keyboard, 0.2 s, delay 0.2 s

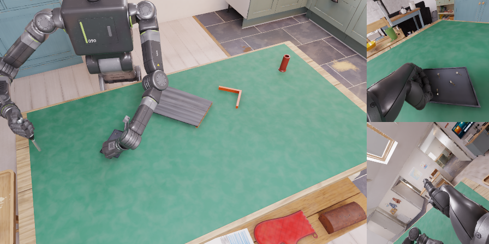R -538 762 645, 100 -4 -3, -3 -6 -100, 0, tips 65 95 80, 22 49 78, 5 47 77, -12 45 76, -29 48 77. L -324 1070 729, -3 94 34, 99 0 11, 0, tips 18 -40 104, 19 -54 106, 7 -44 67, -10 -40 59, -21 -39 54. Base. Camera 1826, 0 76 65, 100 -1 0

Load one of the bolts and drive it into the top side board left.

L> index -1 1 0 middle 0 -1 -1 little 0 -1 -1
